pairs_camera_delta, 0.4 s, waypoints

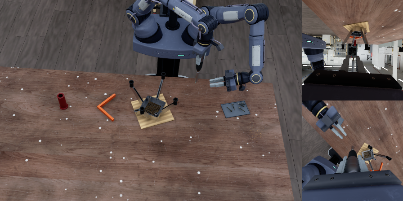R 239 -198 1702, -3 59 81, -59 64 -49, 31. L 322 -91 1847, -95 14 29, -7 78 -62, 19. Base. Camera 1661, 2 -59 -81

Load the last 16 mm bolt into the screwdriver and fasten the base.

R: position x=-104 y=+26 z=+6 grip=-31 | L: position x=+89 y=+14 z=+41 rotation rx=-10.7 ry=+24.7 rz=-10.7 | base forward=+0 left=+0 turn_left=+0.0
